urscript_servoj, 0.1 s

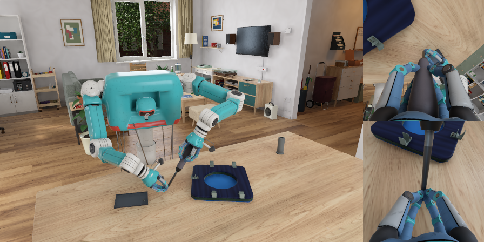R joints 31 1 -18 74 51 -80 68, 468 8 42, 0 70 -72, 74 -48 -47, 0, tips 0 -4 123, 5 0 123, 0 6 123, -6 0 123. L joints 65 48 -64 95 -82 63 48, 473 106 181, -4 -52 -85, 100 -8 0, 22, tips 0 17 122, 18 0 122, 0 -18 122, -17 0 122. Torso joints 476. Base. Camera 1447 -210 703, -91 28 -32, 30 95 -2
servoj([0.5350, 0.0175, -0.3063, 1.2877, 0.8856, -1.3903, 1.1911]) # right
rq_move(255) # right
set_thumb([0.000, -0.004, 0.123]) # right
set_index([0.005, 0.000, 0.123]) # right
set_middle([0.000, 0.006, 0.123]) # right
set_ring([-0.006, 0.000, 0.123]) # right
servoj([1.1312, 0.8449, -1.1188, 1.6565, -1.4286, 1.1080, 0.8298]) # left
rq_move(211) # left
set_thumb([0.000, 0.017, 0.122]) # left
set_index([0.018, 0.000, 0.122]) # left
set_middle([0.000, -0.018, 0.122]) # left
set_ring([-0.017, 0.000, 0.122]) # left
set_torso([0.476])
set_base([0.000, 0.000, 0.0000])

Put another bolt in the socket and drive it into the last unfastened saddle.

servoj([0.5350, 0.0178, -0.3058, 1.2892, 0.8874, -1.3906, 1.1911]) # right
set_thumb([0.000, 0.019, 0.106]) # right
set_index([-0.025, 0.000, 0.097]) # right
set_middle([0.000, -0.026, 0.097]) # right
set_ring([0.025, 0.000, 0.097]) # right
servoj([1.1279, 0.8366, -1.1090, 1.6499, -1.4331, 1.1235, 0.6087]) # left
rq_move(241) # left
set_thumb([0.000, -0.013, 0.099]) # left
set_index([-0.024, -0.003, 0.082]) # left
set_middle([0.001, 0.025, 0.079]) # left
set_ring([0.024, -0.003, 0.083]) # left
set_base([0.000, 0.000, -0.0001])
